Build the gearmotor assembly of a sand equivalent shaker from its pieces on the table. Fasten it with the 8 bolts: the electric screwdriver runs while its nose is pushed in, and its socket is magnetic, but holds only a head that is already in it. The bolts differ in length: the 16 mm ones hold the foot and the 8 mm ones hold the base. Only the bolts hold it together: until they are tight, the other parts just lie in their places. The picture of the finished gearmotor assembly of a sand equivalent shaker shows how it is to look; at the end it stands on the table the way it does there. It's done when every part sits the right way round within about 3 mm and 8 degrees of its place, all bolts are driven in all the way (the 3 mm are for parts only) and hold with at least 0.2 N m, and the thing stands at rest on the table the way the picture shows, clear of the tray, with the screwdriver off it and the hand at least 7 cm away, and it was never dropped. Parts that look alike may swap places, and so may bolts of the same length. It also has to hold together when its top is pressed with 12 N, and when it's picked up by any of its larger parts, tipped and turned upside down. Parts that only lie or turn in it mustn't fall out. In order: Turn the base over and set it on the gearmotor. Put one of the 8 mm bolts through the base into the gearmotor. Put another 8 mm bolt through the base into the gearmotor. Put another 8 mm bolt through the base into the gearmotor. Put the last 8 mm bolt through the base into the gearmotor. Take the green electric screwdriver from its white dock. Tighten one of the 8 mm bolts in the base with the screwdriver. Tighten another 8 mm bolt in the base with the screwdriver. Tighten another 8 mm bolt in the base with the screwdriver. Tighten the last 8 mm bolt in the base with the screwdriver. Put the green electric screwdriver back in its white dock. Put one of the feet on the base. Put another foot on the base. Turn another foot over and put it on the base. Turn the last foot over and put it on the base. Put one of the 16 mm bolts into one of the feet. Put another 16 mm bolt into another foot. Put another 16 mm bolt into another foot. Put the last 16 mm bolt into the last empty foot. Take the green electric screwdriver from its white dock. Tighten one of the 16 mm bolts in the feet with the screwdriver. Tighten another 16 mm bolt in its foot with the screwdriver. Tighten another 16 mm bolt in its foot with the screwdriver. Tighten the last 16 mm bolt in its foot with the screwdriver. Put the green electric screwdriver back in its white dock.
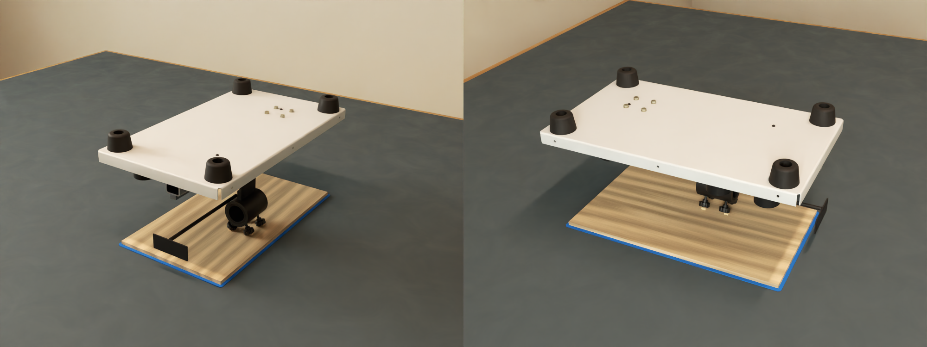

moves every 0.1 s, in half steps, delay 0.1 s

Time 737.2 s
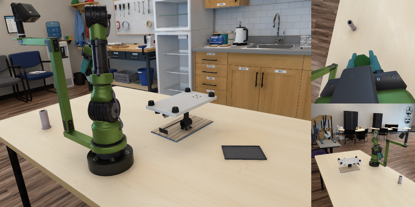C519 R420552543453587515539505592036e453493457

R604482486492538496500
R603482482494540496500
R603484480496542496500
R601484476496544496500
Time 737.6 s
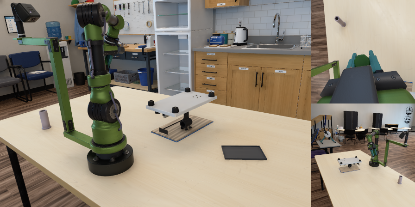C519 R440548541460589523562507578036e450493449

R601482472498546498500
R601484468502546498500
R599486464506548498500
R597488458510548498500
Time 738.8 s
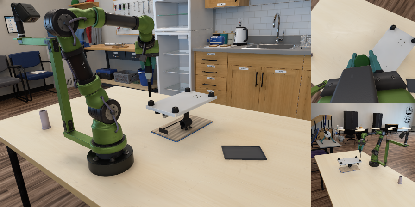C519 R492548518498578562600500502036e435497429

R500510498
R500504500
hold
R500500500
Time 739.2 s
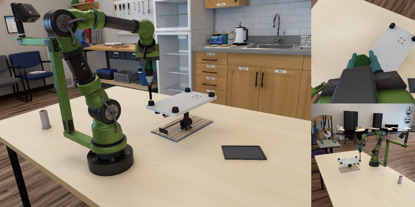C519 R492550518499578562600500502036e435497429

hold
hold
hold
hold
hold
R500498500
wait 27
R498500500
R498504500500500498500
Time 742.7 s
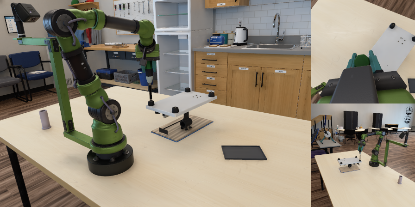C519 R492551518499578562600500502036e435497429

R498506500
R500504500
R500504500
hold
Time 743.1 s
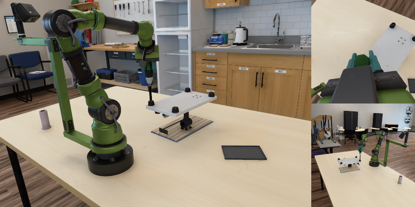C519 R492552518500578562600499502036e435498429

R500502500
hold
R498500500500496500500
R498500498500490500500
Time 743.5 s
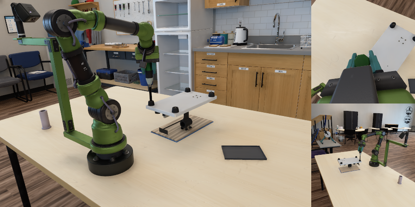C519 R492552518499578562600499502036e435497429

R498500498500484500500
R496500500500478500500
R496500500500472500500
R496500498500468502500
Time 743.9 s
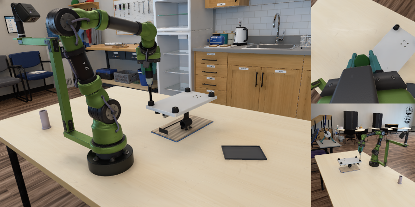C519 R491553518491578562599499516036e440496430

R496500498500466502500
R494500498500464500500
R494500498500464500500
R494500498500464500500
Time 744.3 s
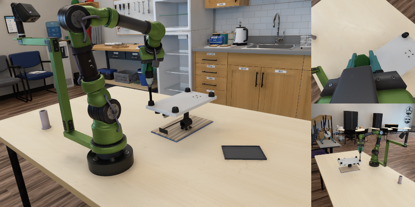C519 R490553518475578557591499542036e446494435

R496500496498464500500
R496500496498464500500
R496500496500464500500
R496500496500464500500
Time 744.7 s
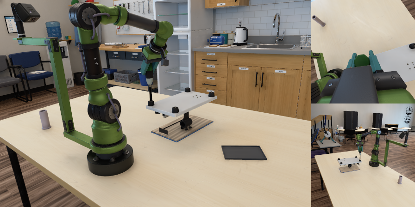C519 R488553517460578548576499565036e452493442

R496500496500464500500
R496500496500464502500
R498500494500464502500
R498500494500466500500
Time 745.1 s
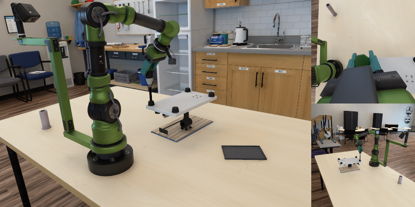C519 R487553516448578535555499583036e457493450

R498502496500476500500
R500502500500488500500
R500500500
hold
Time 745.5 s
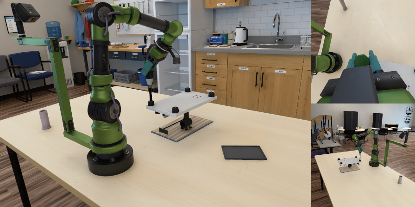C519 R487553515444578527542499591036e459493453

hold
hold
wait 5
R502496500
hold
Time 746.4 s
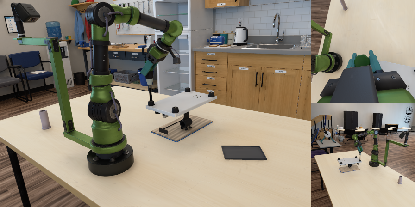C519 R487553515444578527542499591036e459493453

R500502500
R500508500
R500508500
R500508500
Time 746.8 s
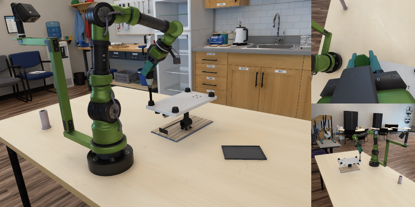C519 R487553515444578527542499591036e459493453

R500508500
hold
hold
hold
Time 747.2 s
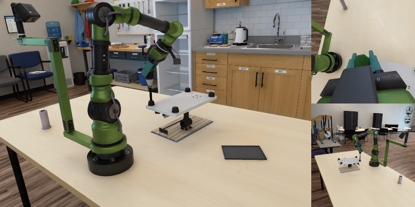C519 R487554515444578527542499591036e459493453

R498506502
hold
R498506500
R498506498
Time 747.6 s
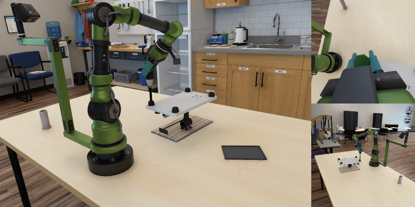C519 R487554515444578527542499591036e459493453

R500506498
R502506498
R502506500
R502506502
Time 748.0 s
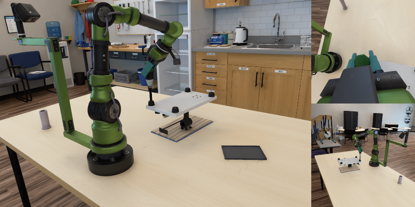C519 R487554515444578527542499591036e459493453

R500506504
hold
R498506502
R496506500
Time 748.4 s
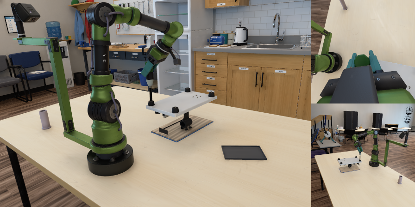C519 R487554516443578527542500591036e459493454

R498506498
hold
hold
R500506500
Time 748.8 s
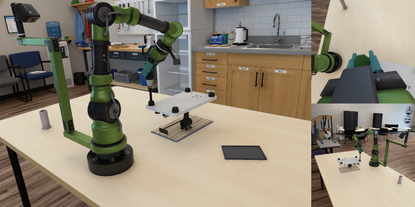C519 R487554515444578527542499591036e459493453

hold
hold
hold
hold
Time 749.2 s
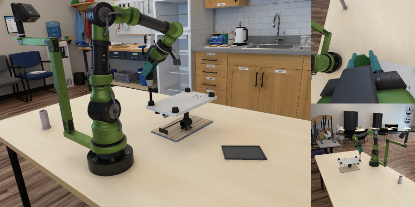C519 R487554515444578527542499591036e459493453

hold
hold
hold
hold
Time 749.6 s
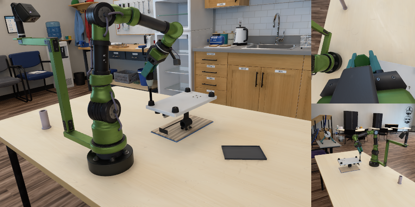C519 R487554515444578527542499591036e459493453

hold
hold
hold
hold
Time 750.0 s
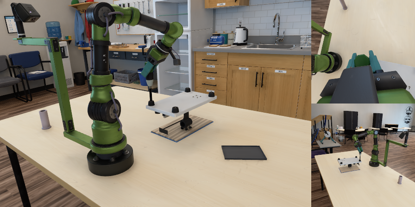C519 R487554515444578527542499591036e459493453

hold
hold
hold
hold
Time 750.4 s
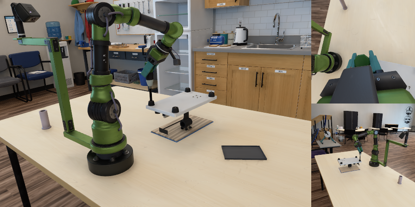C519 R487554515444578527542499591036e459493453

hold
hold
hold
R500506500
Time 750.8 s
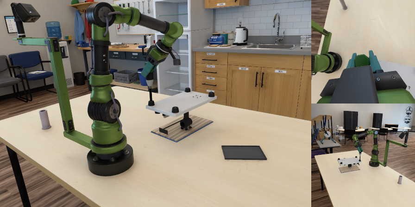C519 R487554515444578527542499591036e459493453

R500510500
hold
R500508500
hold
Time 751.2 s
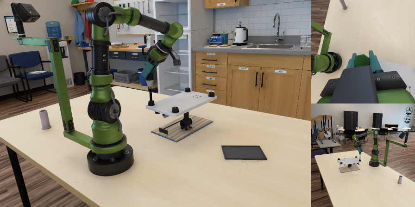C519 R487555515444578527542499591036e459493454

R500508500
hold
hold
hold
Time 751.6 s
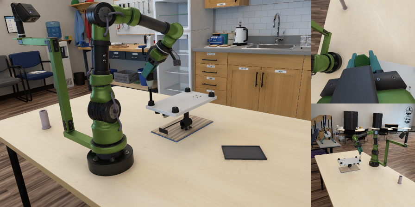C519 R487555515444578527542499591036e459493454

hold
R500508500
hold
hold
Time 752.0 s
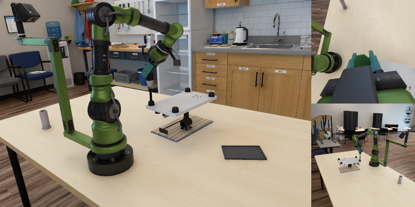C519 R487555515444578527542499591036e459493454

hold
hold
R498508500
hold
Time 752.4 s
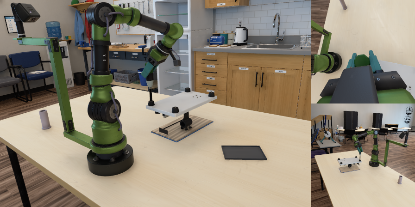C519 R487555515444578527542499591036e459493454

hold
R500508500
hold
hold
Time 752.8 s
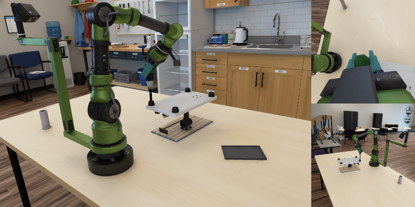C519 R487556515444578527542499591036e459493454

hold
hold
hold
hold
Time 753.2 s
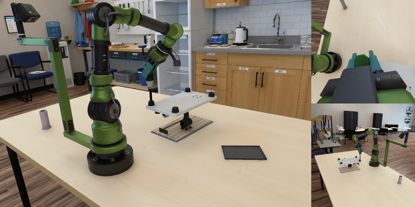C519 R487556515444578527542499591036e459493454

R500508500
hold
hold
hold
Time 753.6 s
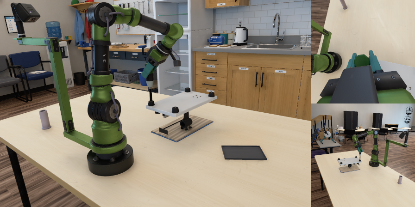C519 R487556515444578527542499591036e459493454

hold
R500508500
hold
hold
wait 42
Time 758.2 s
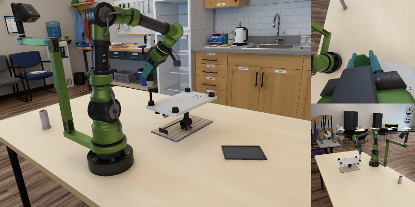C519 R487556515444578527542499591036e459493454

hold
hold
hold
hold
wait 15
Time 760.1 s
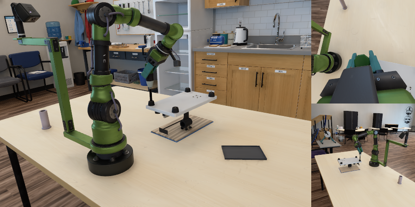C519 R487556515444578527542499591036e459493454

hold
hold
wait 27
R498506500
R498492500
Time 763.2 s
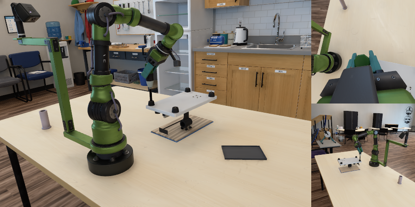C519 R487556515444578527542499591036e459493454

R502476502500502500500
R510456510500506500500
R523440523498512500500
R542448546496526500500
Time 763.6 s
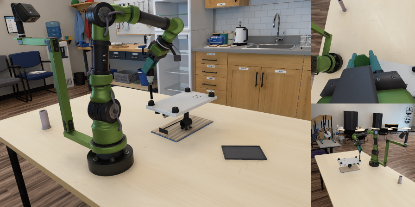C519 R490547518445578529546500589036e459493454

R559466568496538502500
R571478575496544500500
R577486577498548498500
R581494577502550494500
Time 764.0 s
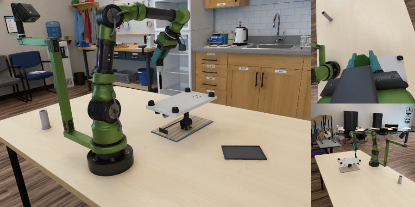C519 R504542534456579542571503570036e465495465

R583500577504550492500
R583504577504552494500
R583506577504552494500
R583508575504550496500
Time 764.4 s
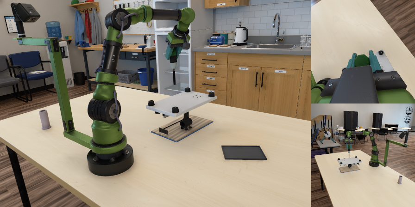C519 R523542550478580556592498539036e470499474

R577510569504546500500
R564516558504538502500
R548520544504528502500
R531522527504516502500
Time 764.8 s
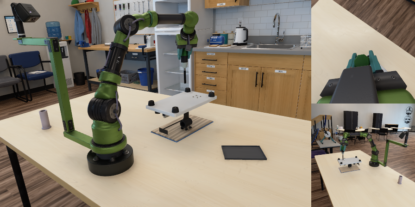C519 R536546563494579561599499511036e475505484

R516522511502508500500e501508516
R506518504
R500512502500502500500
hold
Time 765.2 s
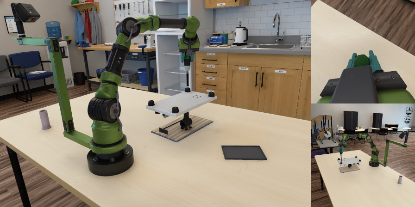C519 R539550565496578562600499507036e475506486

R500500500
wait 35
R500500500
R500504502
R498506502
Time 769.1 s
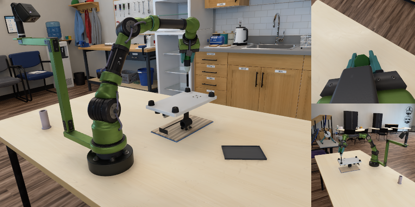C519 R539551565496578562600499507036e475506486

R498506500
R500504500
R500504500
hold
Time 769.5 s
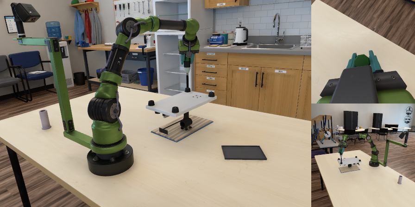C519 R539552565496578562600499507036e475506486

hold
R500500500500504500500
R502500498500510500500
R504500498500518500500
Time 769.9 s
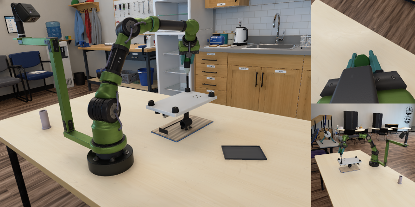C519 R539553565498578562600499504036e474505486

R504500500500524500500
R504500500500528500500
R506500498500532500500
R504500498500534500500
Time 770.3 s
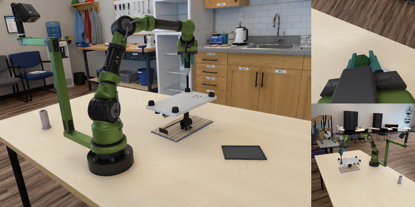C519 R540553565509578562599499486036e469503485

R504498500500536500500
R506496500500536500500
R506496498500536500500
R506500496500536500500
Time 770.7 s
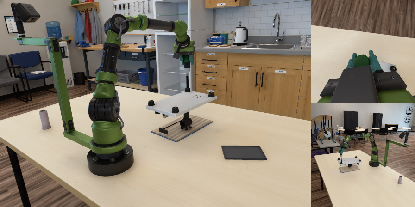C519 R541553565525578556591499460036e463502485

R504500496500536500500
R504498498500536500500e467510523
R504498498500536500500
R504498496502536500500
